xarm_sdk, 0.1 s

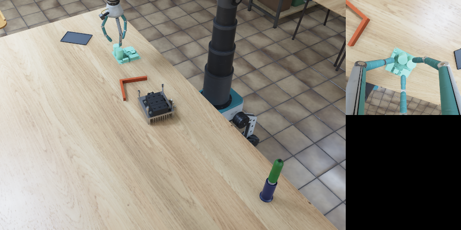R 498 -216 111, -1 -1 -100, -14 -99 1, 57, tips 0 -35 200, 30 17 200, -30 17 200. Base. Camera 1095 1188 1141, -38 -58 -72, -84 54 1
arm.set_servo_cartesian([497.7, -215.7, 111.5, 179.6, 0.4, -8.3])
arm.set_gripper_position(275)
arm.move_thumb(0.0, -34.9, 199.8)
arm.move_index(30.0, 17.2, 199.5)
arm.move_middle(-30.1, 17.1, 199.7)
base.move(0.0, 0.0, 0.0)

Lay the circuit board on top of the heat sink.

arm.set_servo_cartesian([497.5, -214.8, 104.2, 179.6, 0.4, -7.8])
arm.set_gripper_position(276)
arm.move_thumb(0.0, -34.7, 199.7)
arm.move_index(30.7, 17.9, 199.5)
arm.move_middle(-30.7, 17.8, 199.6)
base.move(0.0, -0.1, 0.0)
